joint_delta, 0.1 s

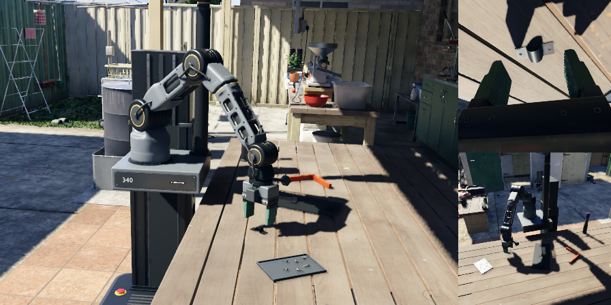R joints -53 47 93 0 40 -89, 358 398 48, 1 1 -100, 62 79 1, 70. Torso joints 480. Base. Camera 1658 389 571, -97 -6 -25, -7 100 3

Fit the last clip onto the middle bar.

R502510499502488484500 B500500500
